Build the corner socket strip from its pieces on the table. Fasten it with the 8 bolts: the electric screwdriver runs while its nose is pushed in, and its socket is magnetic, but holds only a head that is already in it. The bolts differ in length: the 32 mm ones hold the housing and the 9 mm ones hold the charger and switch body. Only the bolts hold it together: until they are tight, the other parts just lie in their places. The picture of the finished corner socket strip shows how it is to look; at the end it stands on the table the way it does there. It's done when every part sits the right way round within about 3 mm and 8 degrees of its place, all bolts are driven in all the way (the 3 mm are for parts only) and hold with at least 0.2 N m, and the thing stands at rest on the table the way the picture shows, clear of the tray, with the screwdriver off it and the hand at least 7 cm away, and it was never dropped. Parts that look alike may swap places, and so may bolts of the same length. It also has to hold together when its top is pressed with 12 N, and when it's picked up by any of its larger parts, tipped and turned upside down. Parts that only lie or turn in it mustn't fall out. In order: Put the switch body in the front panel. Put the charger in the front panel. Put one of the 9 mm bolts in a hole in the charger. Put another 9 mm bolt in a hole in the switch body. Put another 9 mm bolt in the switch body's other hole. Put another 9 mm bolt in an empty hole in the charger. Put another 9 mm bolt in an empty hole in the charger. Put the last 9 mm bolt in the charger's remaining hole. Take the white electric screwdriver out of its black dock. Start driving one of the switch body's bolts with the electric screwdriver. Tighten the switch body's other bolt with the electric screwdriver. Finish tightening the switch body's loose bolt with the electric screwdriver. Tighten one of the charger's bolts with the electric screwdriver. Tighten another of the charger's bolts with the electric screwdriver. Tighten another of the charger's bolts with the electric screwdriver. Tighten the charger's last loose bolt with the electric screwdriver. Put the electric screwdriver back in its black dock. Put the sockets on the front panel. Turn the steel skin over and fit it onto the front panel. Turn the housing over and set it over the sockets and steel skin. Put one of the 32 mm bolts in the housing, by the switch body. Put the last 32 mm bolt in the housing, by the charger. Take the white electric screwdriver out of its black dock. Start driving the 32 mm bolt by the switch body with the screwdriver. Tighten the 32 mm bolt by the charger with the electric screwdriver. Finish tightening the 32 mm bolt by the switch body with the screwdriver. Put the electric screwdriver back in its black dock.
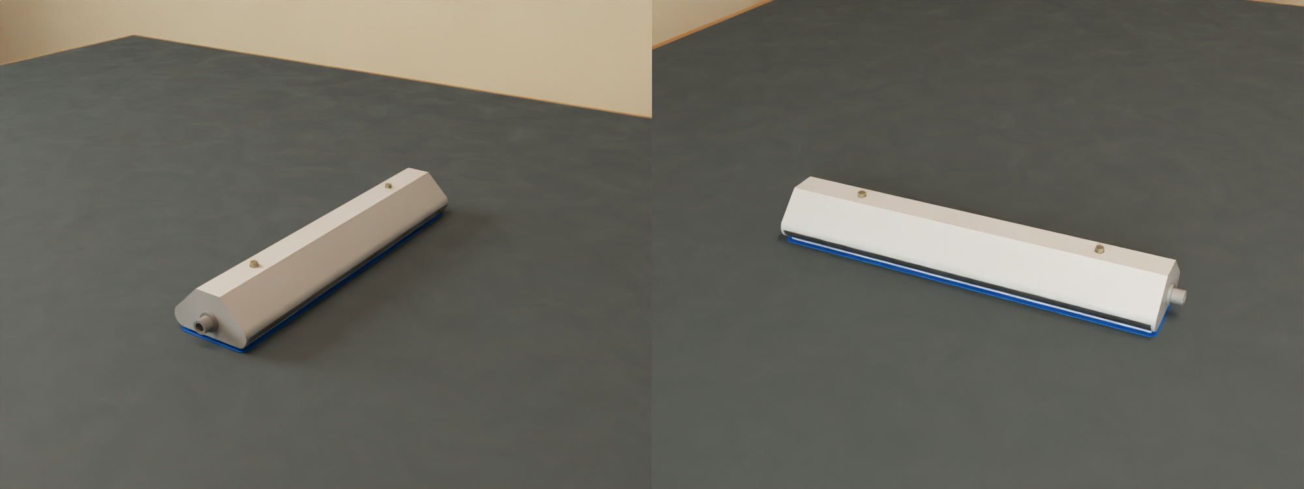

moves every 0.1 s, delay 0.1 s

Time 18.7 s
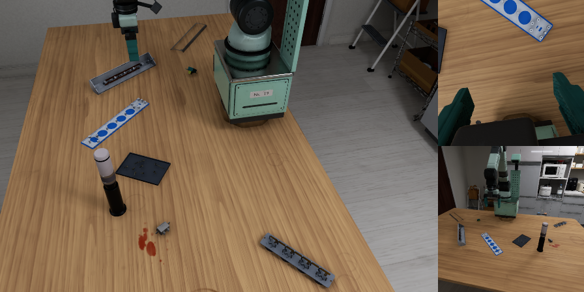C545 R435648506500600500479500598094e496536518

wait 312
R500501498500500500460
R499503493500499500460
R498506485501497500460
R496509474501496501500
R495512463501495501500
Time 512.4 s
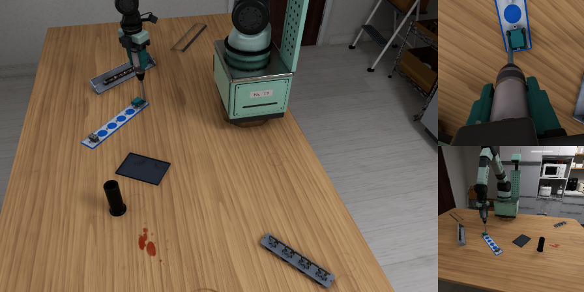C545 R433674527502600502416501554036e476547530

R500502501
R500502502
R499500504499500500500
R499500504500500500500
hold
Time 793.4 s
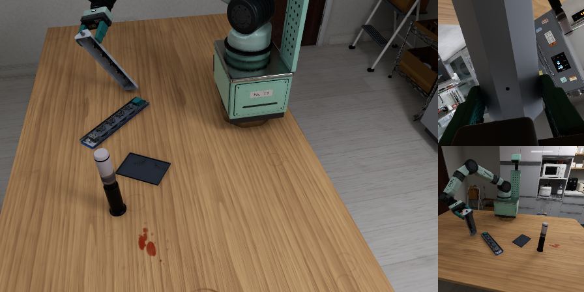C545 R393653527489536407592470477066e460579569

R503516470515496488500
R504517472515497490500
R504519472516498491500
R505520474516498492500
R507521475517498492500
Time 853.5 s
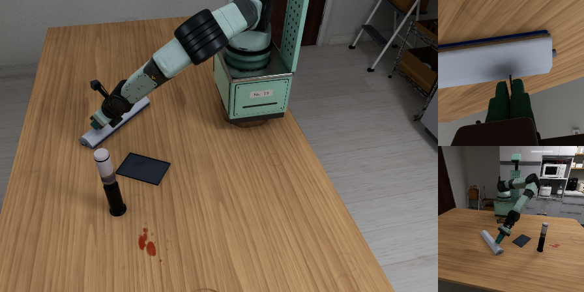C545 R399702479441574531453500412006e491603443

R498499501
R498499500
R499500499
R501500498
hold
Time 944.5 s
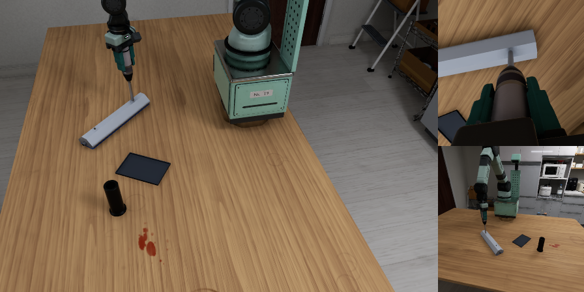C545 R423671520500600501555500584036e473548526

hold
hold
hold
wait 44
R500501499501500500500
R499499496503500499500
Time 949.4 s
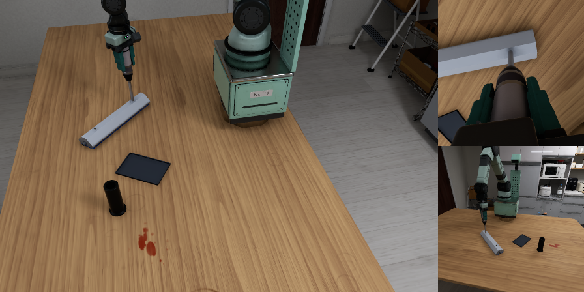C545 R423671520500600501555500584036e473548526

R497498491507500497500
R495500486511500496500
R494501482513500496500
R494502481514500496500
R494503481515500496500
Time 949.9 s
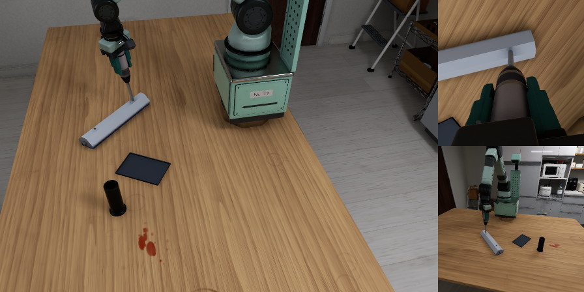C545 R421671515505599516555484582036e471551515

R495503482514500496500
R495503484512499496500
R496503488509499497500
R498502492506500498500
R499498496
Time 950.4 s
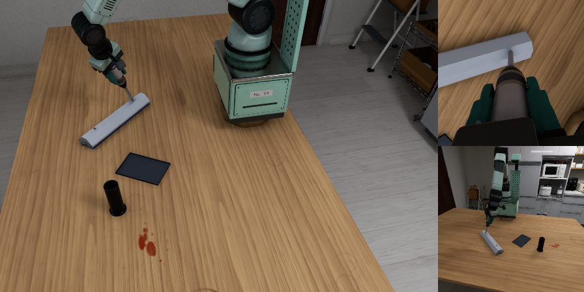C545 R419673506512591539552461576036e465560499

R500494499500500500500
R500491500
R500487500
R498483498499500500500
R491483491496500501500
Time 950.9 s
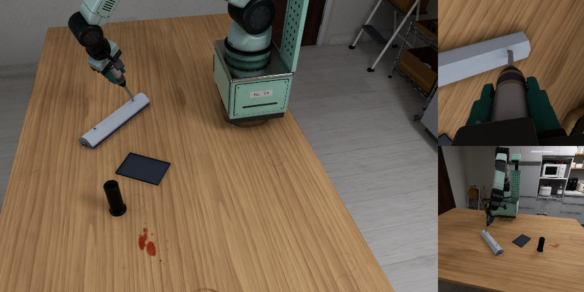C545 R419670505513590541552459575036e466559498

R484485483492500502500
R477487475488500504500
R474491471485500505500
R473495467484500505500
R476498468485500504500
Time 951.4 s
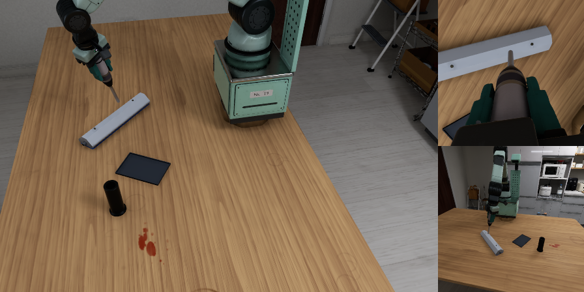C545 R409663495508597525554475581036e467557502

R480499471487500504500
R483499475488500504500
R487499482491500503500
R492499489495500502500
R496500494
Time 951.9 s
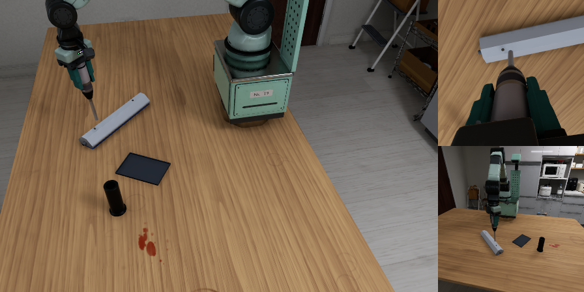C545 R399663481501600502555498584036e463560505

R499500498499500500500
hold
R500498501
hold
hold
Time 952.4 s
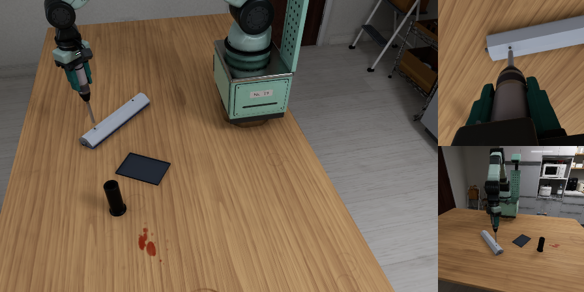C545 R398663480500600500555500584036e462561506

hold
hold
hold
hold
hold
hold
hold
hold
hold
hold
R500499500
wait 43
R500499500
R500504500
R499511501499500501500e494505504
R499515501
R500509500
R500502500
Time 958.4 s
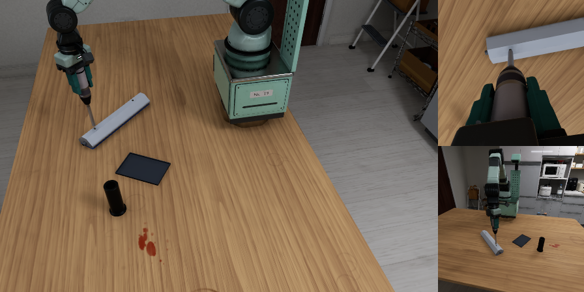C545 R398667480500600499555501584036e460563507

hold
hold
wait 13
R500500500
R500502500
R500504500
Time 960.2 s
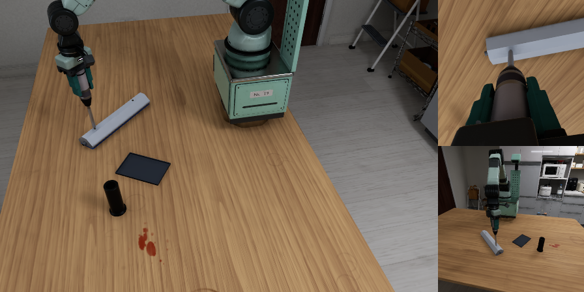C545 R398668480499600499555501584036e460563507

R500505500
R500505500
R500506500
R500504500
hold
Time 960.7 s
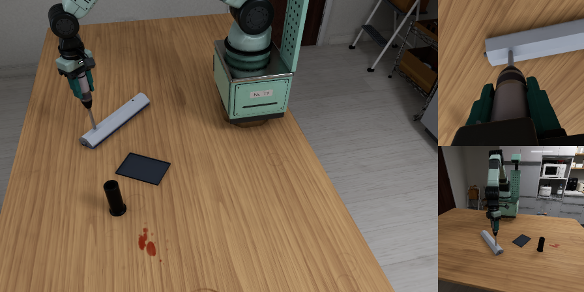C545 R398670480500600499555501584036e459564506

hold
R500504500
hold
hold
hold
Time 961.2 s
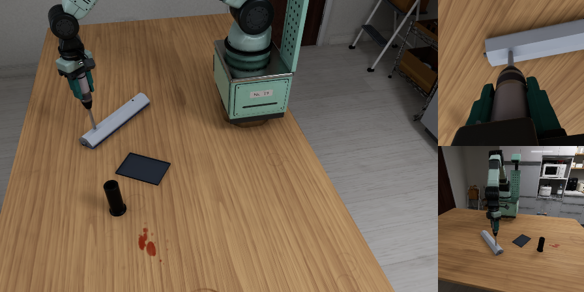C545 R398671480500600499555501584036e459564506

hold
hold
R500504500
hold
hold
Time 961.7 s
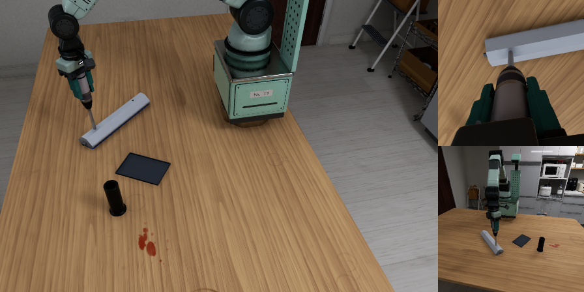C545 R398671480500600499555501584036e459564506

hold
hold
hold
R500504500
hold
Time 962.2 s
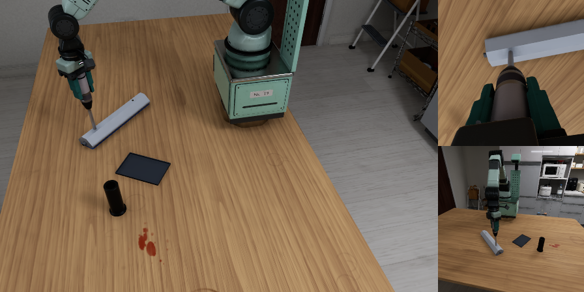C545 R398671480500600499555501584036e459564506

R500504500
hold
hold
hold
hold
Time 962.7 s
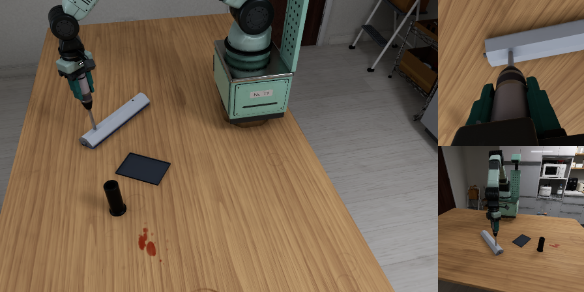C545 R398671480500600499554501584036e459565506

hold
hold
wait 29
R500503500
R499500501499500500500
R497498503497500499500
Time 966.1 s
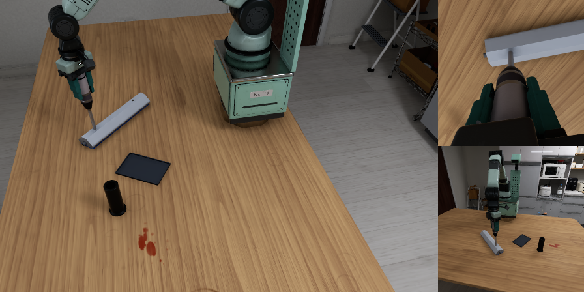C545 R398671480500600499555501584036e459565506

R495500509492500497500
R493502515488500496500
R493503519486500495500
R493504520486501495500
R493504519486501495500
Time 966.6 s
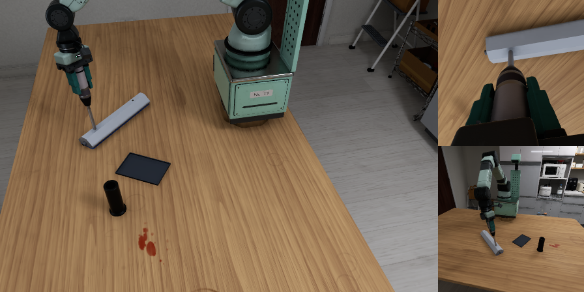C545 R395671486507598483555511583036e454567518

R492504517487500495500
R493504514489500495500
R495502511492500497500
R498499506496500499500
R499495502
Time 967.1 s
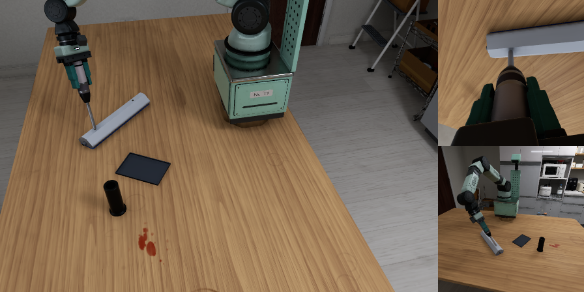C545 R392673494515591461557524579036e449576534

R500492500
R500489500
R501485499
R501482495
R503482484502500500500
